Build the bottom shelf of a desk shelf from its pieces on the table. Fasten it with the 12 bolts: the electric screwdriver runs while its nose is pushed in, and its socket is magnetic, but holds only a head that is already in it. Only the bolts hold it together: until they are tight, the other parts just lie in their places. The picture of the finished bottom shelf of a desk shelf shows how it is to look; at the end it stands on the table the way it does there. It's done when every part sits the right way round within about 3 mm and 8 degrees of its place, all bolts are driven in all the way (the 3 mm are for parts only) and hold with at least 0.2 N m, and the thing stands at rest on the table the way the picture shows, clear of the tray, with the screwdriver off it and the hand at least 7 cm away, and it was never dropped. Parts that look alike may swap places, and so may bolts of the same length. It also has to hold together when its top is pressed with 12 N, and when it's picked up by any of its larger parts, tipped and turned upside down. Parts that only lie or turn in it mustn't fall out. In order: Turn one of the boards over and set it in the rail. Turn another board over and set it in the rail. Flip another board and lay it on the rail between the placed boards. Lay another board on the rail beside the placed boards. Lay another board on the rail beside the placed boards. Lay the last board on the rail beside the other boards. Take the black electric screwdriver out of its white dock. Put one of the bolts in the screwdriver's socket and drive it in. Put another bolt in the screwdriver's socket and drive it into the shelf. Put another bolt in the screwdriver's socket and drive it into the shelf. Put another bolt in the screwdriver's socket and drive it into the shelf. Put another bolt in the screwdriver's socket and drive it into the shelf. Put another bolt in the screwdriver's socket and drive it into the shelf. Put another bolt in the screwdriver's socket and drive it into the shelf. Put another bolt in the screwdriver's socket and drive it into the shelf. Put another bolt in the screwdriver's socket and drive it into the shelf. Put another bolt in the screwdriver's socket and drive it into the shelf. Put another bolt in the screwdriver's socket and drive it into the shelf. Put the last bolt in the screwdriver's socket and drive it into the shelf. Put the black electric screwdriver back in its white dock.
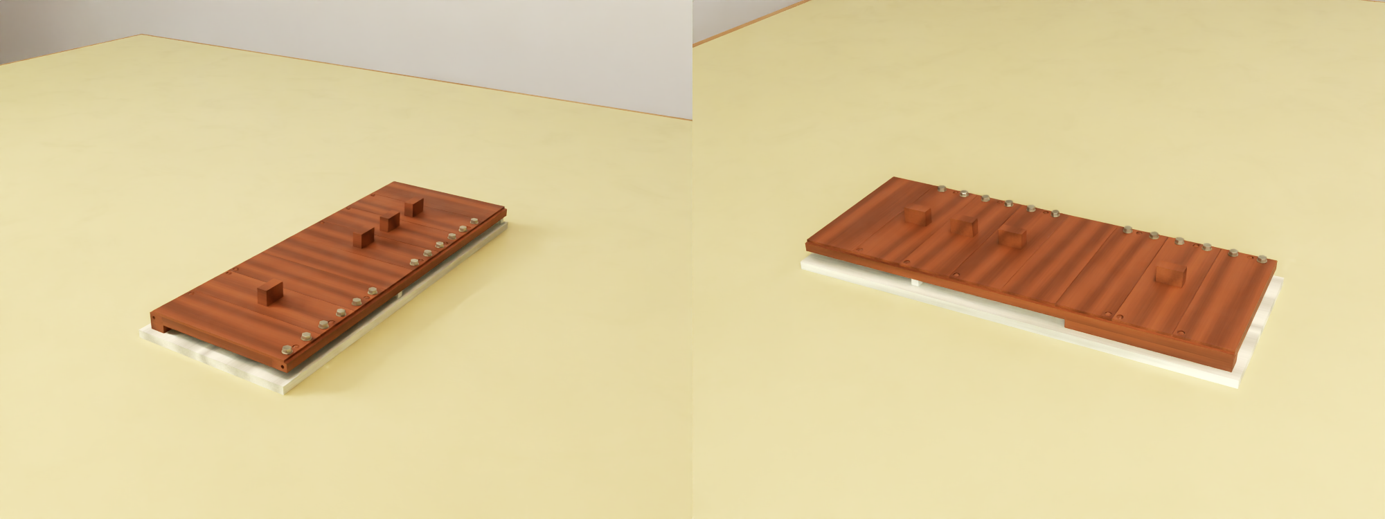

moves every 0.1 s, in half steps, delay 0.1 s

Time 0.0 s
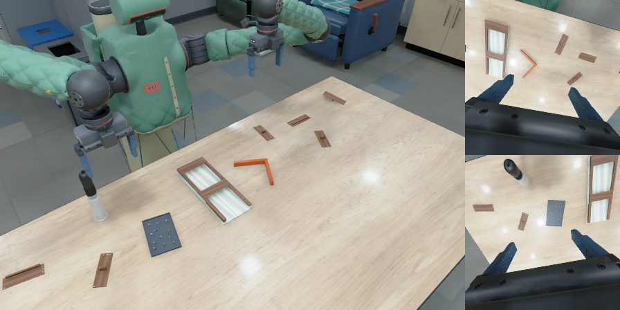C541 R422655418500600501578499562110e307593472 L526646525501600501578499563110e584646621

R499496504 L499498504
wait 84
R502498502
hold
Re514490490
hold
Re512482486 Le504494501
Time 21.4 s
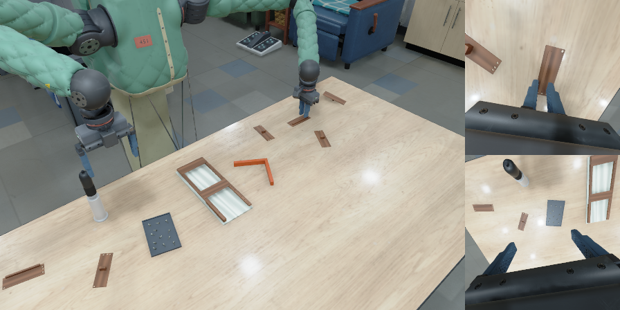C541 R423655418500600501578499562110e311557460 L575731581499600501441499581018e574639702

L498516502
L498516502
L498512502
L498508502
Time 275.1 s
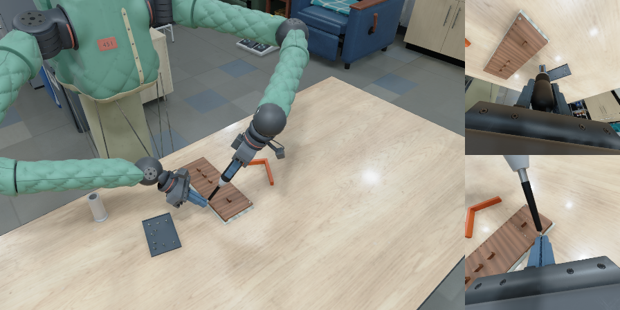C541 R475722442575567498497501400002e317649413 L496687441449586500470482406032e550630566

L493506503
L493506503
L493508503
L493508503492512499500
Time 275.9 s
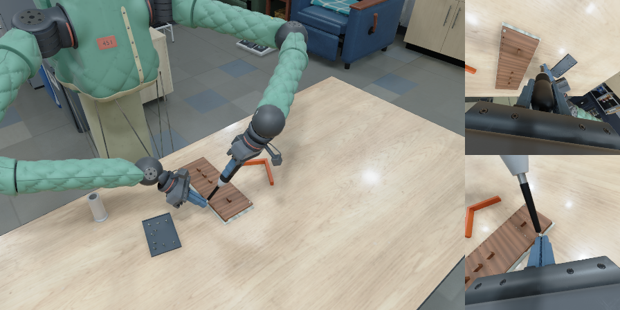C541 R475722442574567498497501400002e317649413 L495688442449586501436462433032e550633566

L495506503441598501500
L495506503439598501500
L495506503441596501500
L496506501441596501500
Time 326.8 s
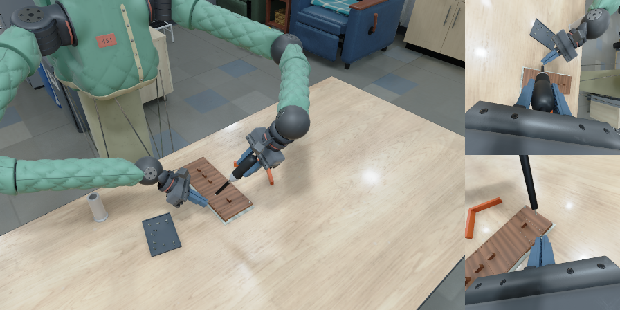C541 R476721442575566498497501400002e317648414 L505681439441580508454458578032e546643562

hold
hold
hold
hold
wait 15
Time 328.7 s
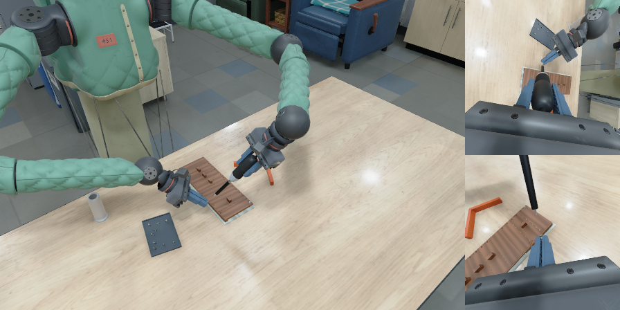C541 R476721442575566498497501400002e317648414 L505681439441580508454458578032e546643562

hold
hold
hold
hold
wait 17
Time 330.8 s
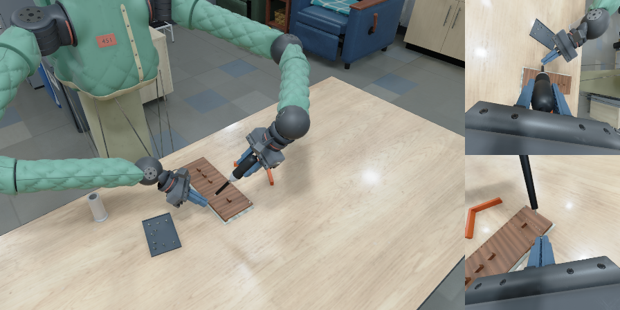C541 R476721442575566498497501400002e317648414 L505681439441580508454458578032e546643562

hold
hold
hold
hold
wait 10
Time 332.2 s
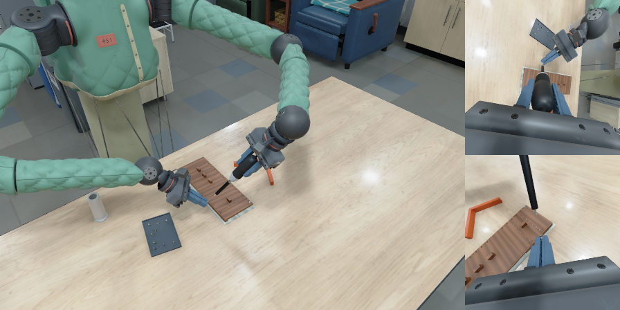C541 R476721442575566498497501400002e317648414 L505681439441580508454458578032e546643562

hold
hold
hold
hold
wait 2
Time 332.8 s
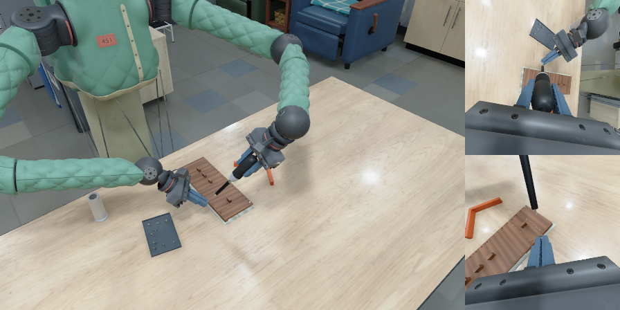C541 R476721442575566498497501400002e317648414 L505681439441580508454458578032e546643562

hold
hold
hold
hold
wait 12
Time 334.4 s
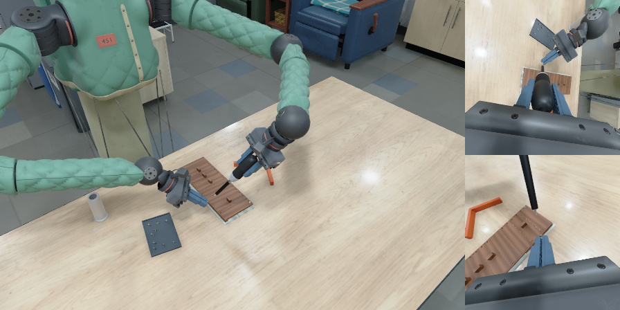C541 R476721442575566498497501400002e317648414 L505681439441580508454458578032e546643562

hold
hold
hold
hold
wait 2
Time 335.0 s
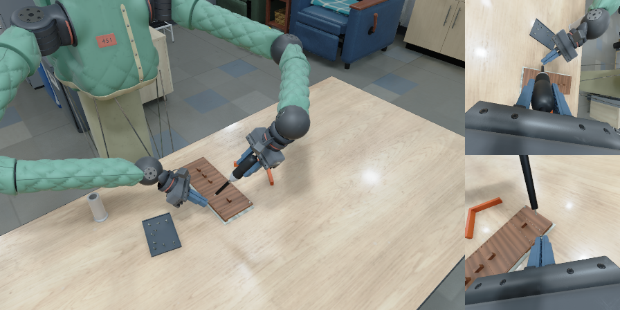C541 R476721442575566498497501400002e317648414 L505681439441580508454458578032e546643562

hold
hold
hold
hold
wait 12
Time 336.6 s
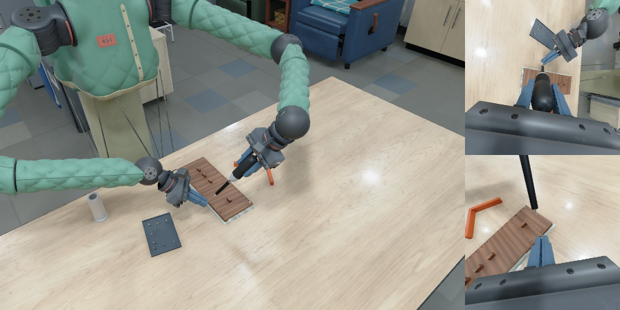C541 R476721442575566498497501400002e317648414 L505681439441580508454458578032e546643562

hold
hold
hold
hold
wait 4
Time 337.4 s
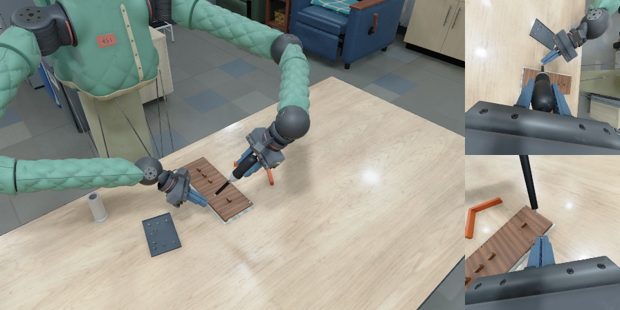C541 R476721442575566498497501400002e317648414 L505681439441580508454458578032e546643562

hold
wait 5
L503494505
L515486508502498498500
L524482514505492495500
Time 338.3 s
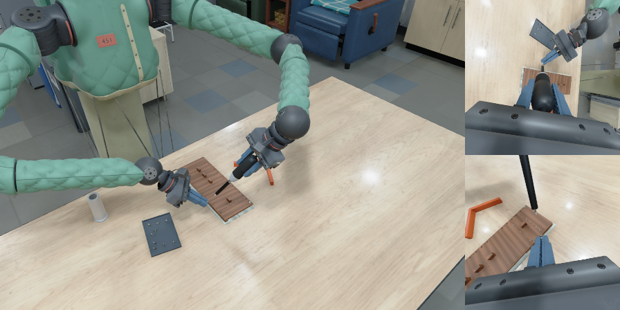C541 R476721442575566498497501400002e317648414 L505681439441580508454458578032e546643562

L523484522513478484500
L514492530518464472500
L505496533521456469500
L501502535519452467500
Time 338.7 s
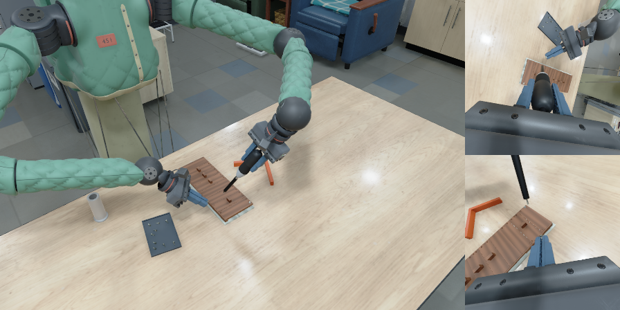C541 R476721442575566498497501400002e317648414 L509679443450586506437458566032e549637566

L499504532517450466500
L497508530515450470500
L495512530511448469500e505472505
L493516531509448469500
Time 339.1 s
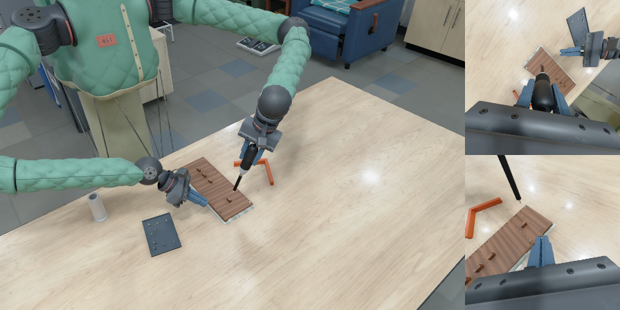C541 R476721442575566498497501400002e317648414 L509681449470595503410471532032e552630572

L491518531505450468500
L491526529502452472500
L496528524501464480500
L501532518502480488500
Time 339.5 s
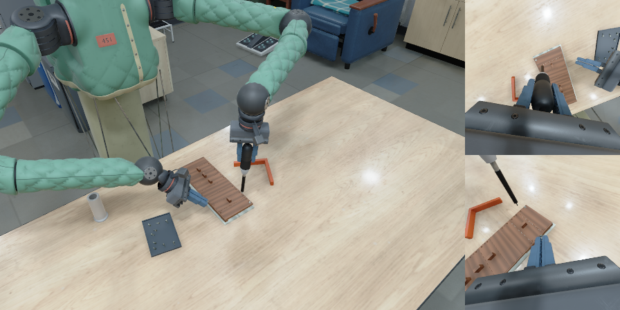C541 R476721442575566498497501400002e317648414 L508686455493600500400493495032e554625575

L503528509501492496500
L501522504
hold
hold
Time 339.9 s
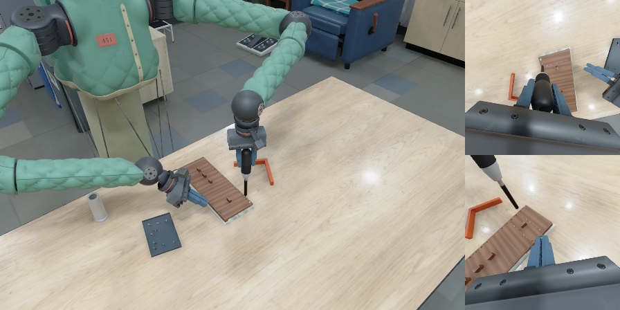C541 R476721442575566498497501400002e317648414 L508693457498600500401498485032e554628575

hold
hold
L500496502
hold
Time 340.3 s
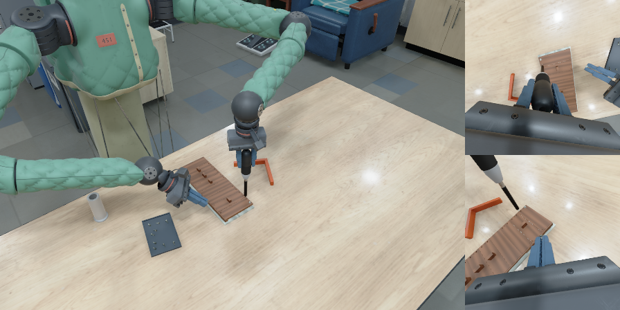C541 R476721442575566498497501400002e317648414 L508694457498600500401498485032e554628575

hold
hold
hold
hold
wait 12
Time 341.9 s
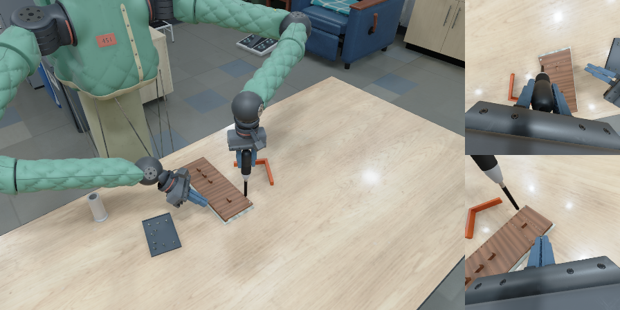C541 R476721442575566498497501400002e317648414 L508694457498600500401498485032e554628575

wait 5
L500496502
L502496500
L502496498
L502498500
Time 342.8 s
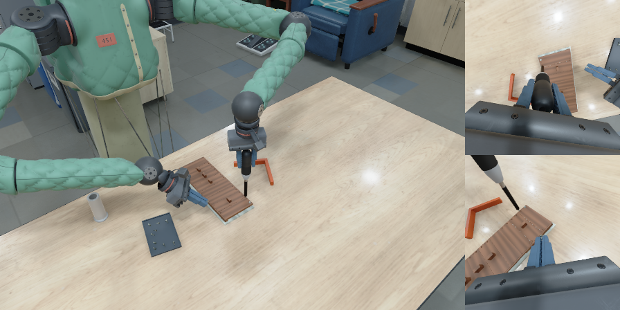C541 R476721442575566498497501400002e317648414 L509694457498600500401498485032e554628575

L502500502
L500502502
L500502502
L500502502
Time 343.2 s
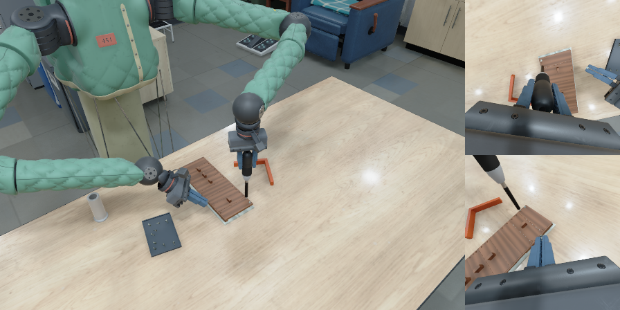C541 R476721442575566498497501400002e317648414 L509694456498600500401498485032e554628575

L499502504
hold
hold
hold
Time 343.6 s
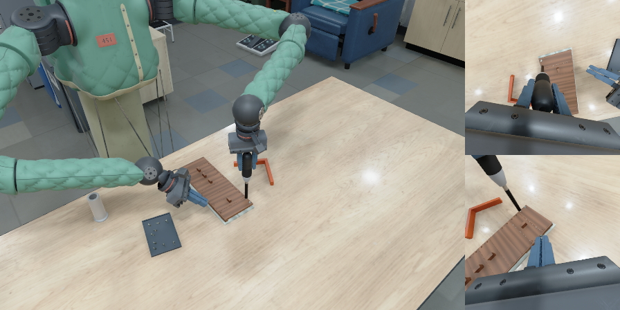C541 R476721442575566498497501400002e317648414 L509696456498600500401498485032e554629575

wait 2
L500496502
L500498500
L500500502
hold
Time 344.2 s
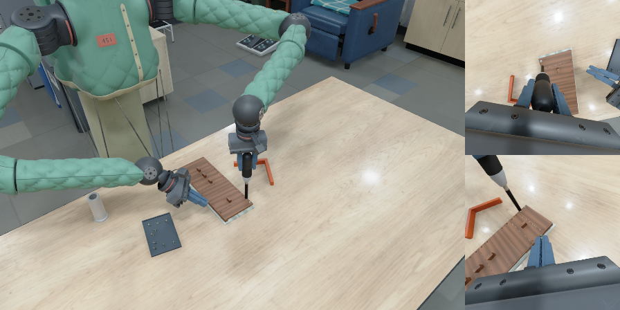C541 R476721442575566498497501400002e317648414 L509696456498600500401498485032e554629575

hold
L500496502500500498500
hold
hold
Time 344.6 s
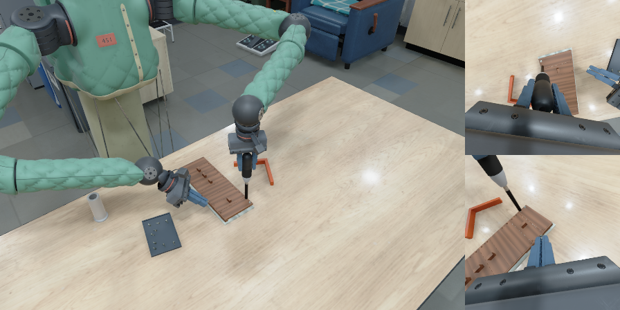C541 R476721442575566498497501400002e317648414 L509696456498600500401498485032e554629575

hold
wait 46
R498498502
R484502496498500502500 L500498502
R469506489495496505500 L500500502
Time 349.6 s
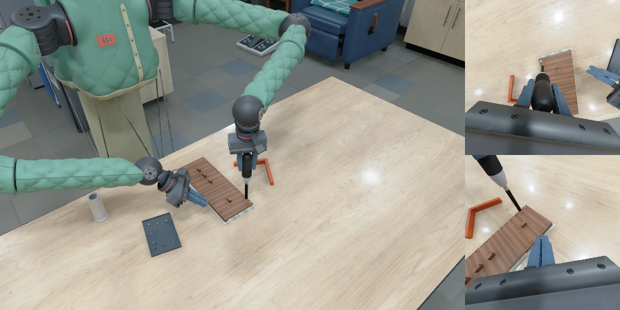C541 R476721442575566498497501400002e317648414 L509696456498600500401498485032e554629575

R454502483489488517500 L500502502
R445498477483480530500e517402478 L500504502
R439496472481474542500 L502506502
R439494472481472546500 L501506504
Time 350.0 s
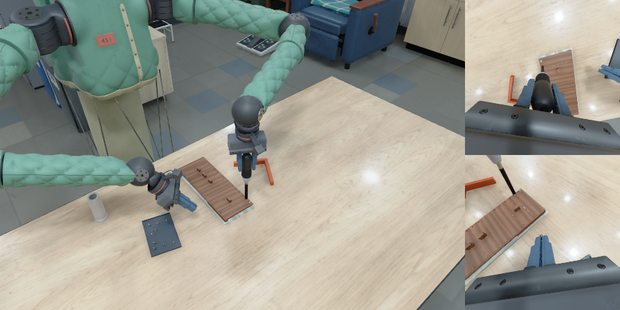C541 R465722437565576499508492401002e315637412 L509697456499600501401499485032e554629575

R439494472481468546500 L501508504
R439494472485466546500
R439496472487466547500 L500506502
R445504475489466545500
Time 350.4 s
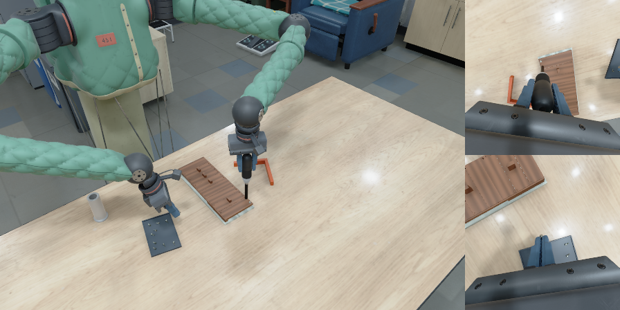C541 R452722431537593500535487407002e319617409 L509697456498600500401498485032e554630575

R460522482493464545500
R477536490496468542500e587488497
R490542497497476530500
R496538501497486518500 L502506502
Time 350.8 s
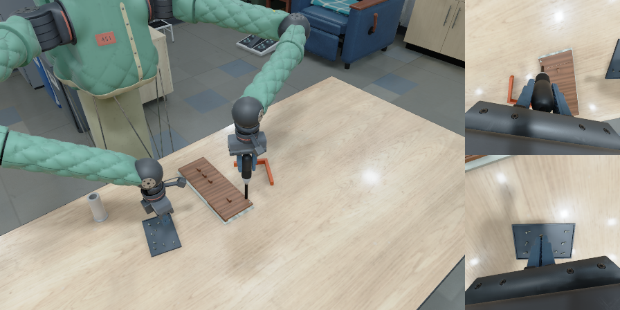C541 R444728427507600501559497419002e330611408 L509697456498600501401498485032e553629574

R497532504499494508500
R500516502500498502500
R498510502
R498506502
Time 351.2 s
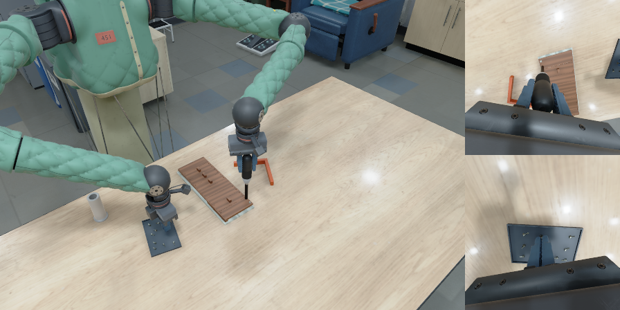C541 R444734427501600501562500422002e337613409 L509698456498600501401498485032e553628574

R500504500
R500502500500500500514
R500500502500500500509
hold
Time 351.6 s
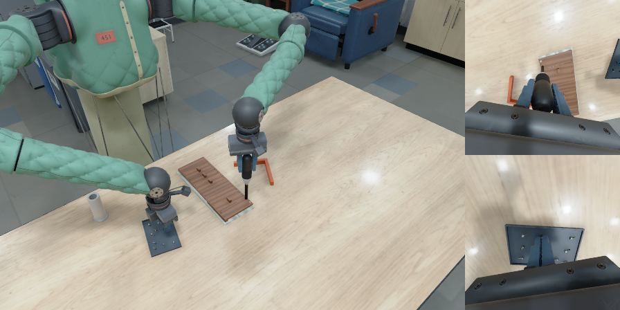C541 R444735427501600501562500422008e337614409 L509698456498600501401498485032e553629574

L499506504
hold
R500496502
R500494502
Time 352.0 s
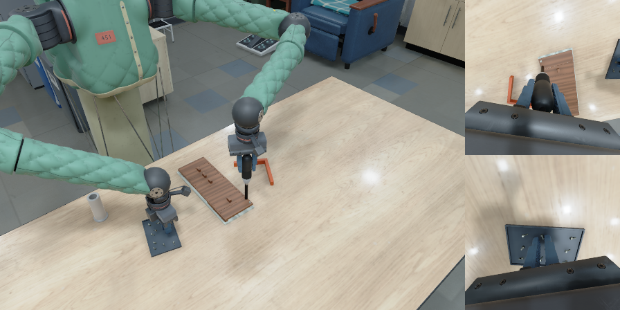C541 R444736427501600501562500422011e337614409 L509698456498600500401498485032e553629575

R500486502 L502506502
R500482502
R496486499 L500506502
R494492499498502500503
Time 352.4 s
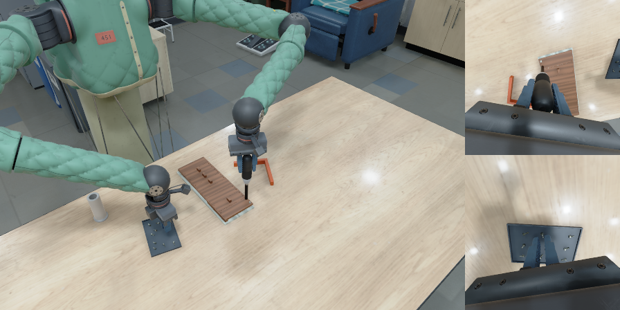C541 R444733427501600501562500422011e336613409 L509698456498600501401498485032e553629574

R496496499498502500503
R498498502500500500503
R500498502500500500495
L502506502
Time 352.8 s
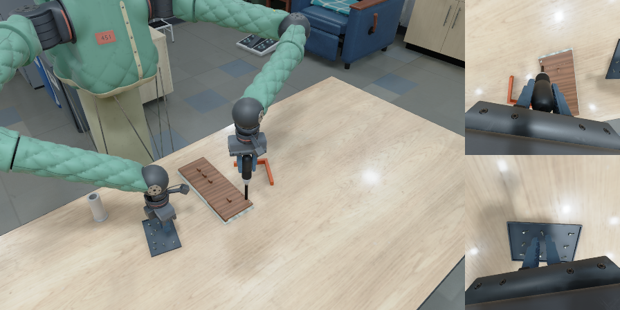C541 R443733427502600501562500421014e335613408 L509698456498600501401498485032e553629574

hold
hold
hold
hold
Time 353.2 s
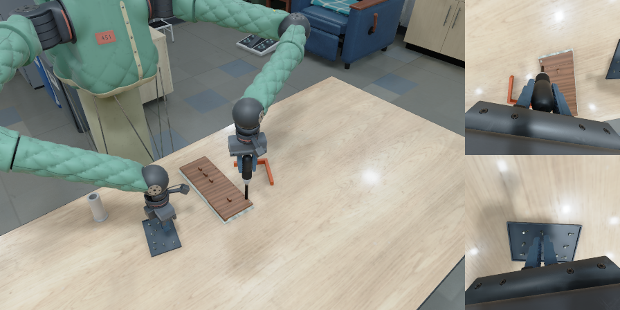C541 R443733427502600501562500421008e335613408 L509698456498600501401498485032e553629574

hold
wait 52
R500500500500494500500
R500504500500488502500
R502506500500490502500
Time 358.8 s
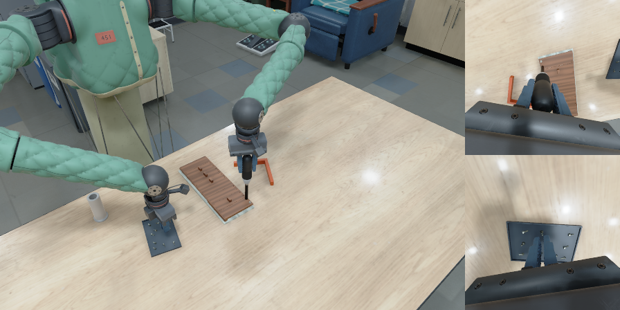C541 R443733426502600501563500422008e335613408 L509698456498600501401498485032e553629574

R502504500
R500504502
R498504502
R498504502
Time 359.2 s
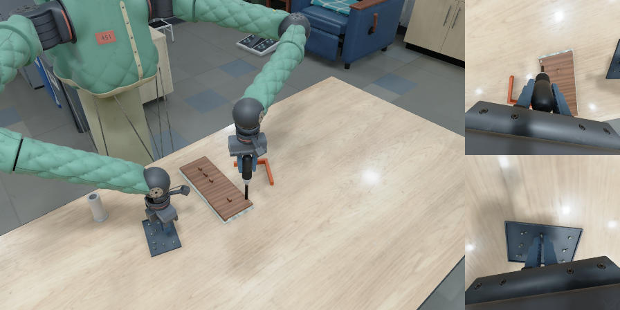C541 R444735426501600501566500425008e337613409 L509698456498600501401498485032e553629574

R500502502
R500502502
R500502502
hold
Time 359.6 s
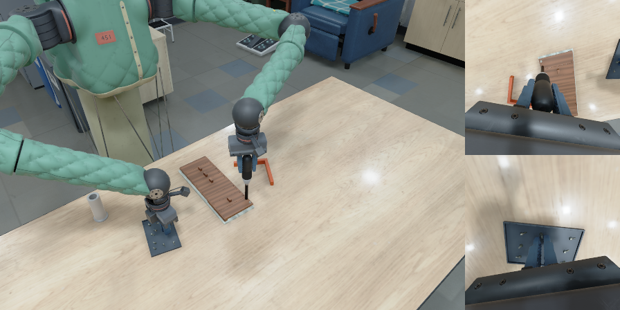C541 R444736426501600501566500425008e337614409 L509698456498600501401498485032e553629574

hold
R500498502500498500493
hold
hold
hold
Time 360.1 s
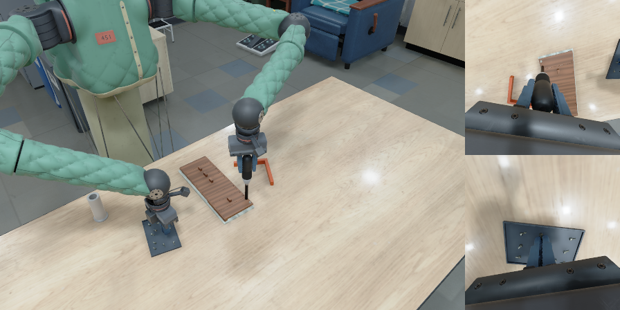C541 R444736426501600501567500426002e337614409 L509698456498600501401498485032e553629574

hold
hold
hold
hold
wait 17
